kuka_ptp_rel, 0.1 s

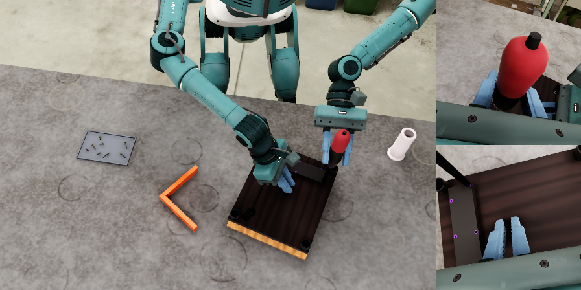R joints 89 14 -96 55 -74 53 -24, 652 -5 826, 28 47 -83, 87 -50 1, 11. L joints 110 28 -113 92 -133 44 78, 664 84 959, 84 -19 -50, -22 -98 0, 34. Torso joints 259. Base. Camera 1154 -239 1830, -54 6 -84, 10 100 0

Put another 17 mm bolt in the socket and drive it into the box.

L: PTP_REL {A1 -0.07, A2 -0.03, A3 0.00, A4 -0.10, A5 -0.03, A6 -0.06, A7 -0.02}
L: GRIP(9.7)
